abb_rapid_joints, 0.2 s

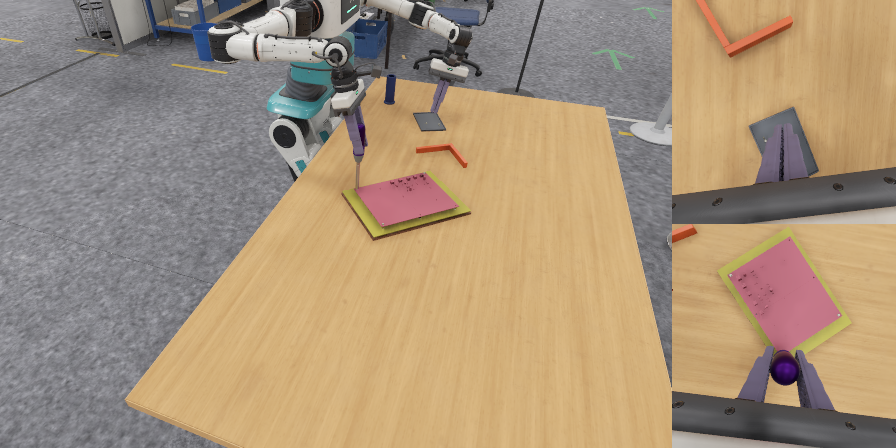R joints 84 106 -82 114 90 -76 9, 352 -519 175, 26 0 -97, 0 -100 0, 32. L joints 72 11 -77 70 84 -90 -21, 481 -5 79, -17 -18 -97, -96 -18 20, 2. Torso joints 345. Base. Camera 647 -1538 783, -26 72 -64, 94 34 0
T_ROB_R: MoveAbsJ [84.0,105.9,-82.4,114.1,90.2,-76.1,8.6], vmax, fine, tool0;
T_ROB_R: g_MoveTo 32.2;
T_ROB_L: MoveAbsJ [72.5,11.1,-76.9,70.4,84.4,-89.6,-21.3], vmax, fine, tool0;
T_ROB_L: g_MoveTo 2.0;
Set_torso [344.8];
Set_base [0.0,0.0,0.0];

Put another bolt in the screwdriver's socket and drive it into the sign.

T_ROB_R: MoveAbsJ [83.7,105.9,-82.9,114.1,90.0,-75.6,8.5], vmax, fine, tool0;
T_ROB_R: g_MoveTo 0.3;
T_ROB_L: MoveAbsJ [71.6,11.3,-74.7,68.0,86.4,-89.7,-16.1], vmax, fine, tool0;
T_ROB_L: g_MoveTo 3.3;
Set_base [-0.1,0.0,0.0];
